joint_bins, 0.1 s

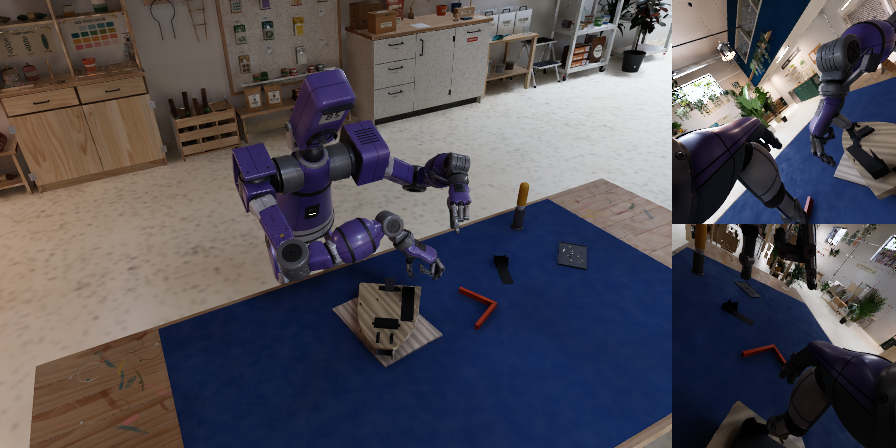R joints 95 2 -78 96 48 -70 33, 437 204 154, -1 2 -100, 55 83 1, 56, tips 15 11 124, 24 82 125, 6 82 125, -10 40 66. L joints 5 49 50 130 91 -68 -20, 399 340 263, 37 -21 -90, -78 45 -43, 64, tips 15 7 125, 15 -101 125, 6 -44 74, -10 -40 66. Torso joints 409. Base. Camera 1400 -481 1104, -77 32 -54, 42 91 -5

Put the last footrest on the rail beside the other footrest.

128 128 128 128 128 128 128 149 128 128 128 128 128 128 128 128 128 128 128 128 128 128 127 128 128 128 128 169 128 128 128 128 128 128 128 128 128 128 128 128 128 128 139 128
